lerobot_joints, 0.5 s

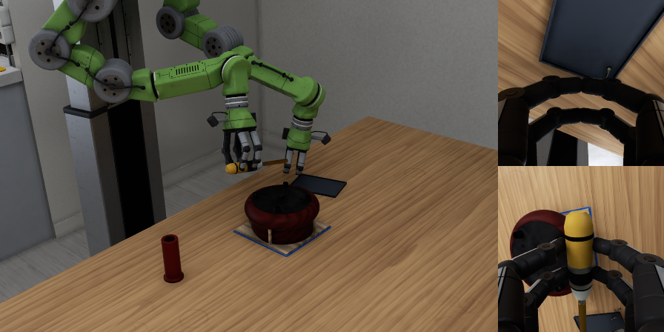R joints -36 -45 87 56 18 -118 -86, 410 -71 159, 25 -28 -93, -89 30 -34, 22, tips 19 -20 145, 18 18 144, -18 18 144, -18 -20 145. L joints -1 -24 84 16 38 -103 149, 420 170 35, -18 -9 -98, 45 -89 0, 0, tips 18 6 130, 18 -5 130, -18 -5 129, -18 5 130. Torso joints 774. Base. Camera 1258 -1321 883, -50 75 -43, 84 54 -4
{"right_j1.pos": -36.4, "right_j2.pos": -44.5, "right_j3.pos": 87.2, "right_j4.pos": 56.0, "right_j5.pos": 17.8, "right_j6.pos": -117.7, "right_j7.pos": -85.9, "right_grip.pos": 18, "right_thumb_x.pos": 19.0, "right_thumb_y.pos": -20.3, "right_thumb_z.pos": 144.9, "right_index_x.pos": 18.4, "right_index_y.pos": 17.9, "right_index_z.pos": 144.2, "right_middle_x.pos": -18.4, "right_middle_y.pos": 18.2, "right_middle_z.pos": 144.4, "right_ring_x.pos": -18.4, "right_ring_y.pos": -19.9, "right_ring_z.pos": 145.0, "left_j1.pos": -1.0, "left_j2.pos": -23.8, "left_j3.pos": 83.6, "left_j4.pos": 15.8, "left_j5.pos": 37.5, "left_j6.pos": -103.5, "left_j7.pos": 149.5, "left_grip.pos": 0, "left_thumb_x.pos": 18.3, "left_thumb_y.pos": 5.6, "left_thumb_z.pos": 130.1, "left_index_x.pos": 18.4, "left_index_y.pos": -5.4, "left_index_z.pos": 130.2, "left_middle_x.pos": -18.4, "left_middle_y.pos": -5.2, "left_middle_z.pos": 129.3, "left_ring_x.pos": -18.4, "left_ring_y.pos": 5.4, "left_ring_z.pos": 129.6, "t1.pos": 774.4, "forward.pos": 0.0, "left.pos": 0.0, "turn_left.pos": 0.0}

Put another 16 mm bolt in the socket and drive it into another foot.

{"right_j1.pos": -36.3, "right_j2.pos": -53.9, "right_j3.pos": 84.6, "right_j4.pos": 61.0, "right_j5.pos": 28.4, "right_j6.pos": -110.5, "right_j7.pos": -73.4, "right_grip.pos": 6, "right_thumb_x.pos": 18.6, "right_thumb_y.pos": 6.5, "right_thumb_z.pos": 132.0, "right_index_x.pos": 17.4, "right_index_y.pos": -18.0, "right_index_z.pos": 124.3, "right_middle_x.pos": -19.4, "right_middle_y.pos": -18.7, "right_middle_z.pos": 123.4, "right_ring_x.pos": -18.9, "right_ring_y.pos": 20.1, "right_ring_z.pos": 121.0, "left_j1.pos": -1.2, "left_j2.pos": -24.2, "left_j3.pos": 85.5, "left_j4.pos": 14.3, "left_j5.pos": 37.5, "left_j6.pos": -103.4, "left_j7.pos": 149.6, "left_grip.pos": 0, "left_thumb_x.pos": 18.3, "left_thumb_y.pos": -2.7, "left_thumb_z.pos": 124.5, "left_index_x.pos": 18.4, "left_index_y.pos": 7.8, "left_index_z.pos": 121.7, "left_middle_x.pos": -18.4, "left_middle_y.pos": 6.6, "left_middle_z.pos": 122.1, "left_ring_x.pos": -18.4, "left_ring_y.pos": -6.6, "left_ring_z.pos": 122.5, "t1.pos": 773.8, "forward.pos": 0.0, "left.pos": 0.0, "turn_left.pos": 0.0}
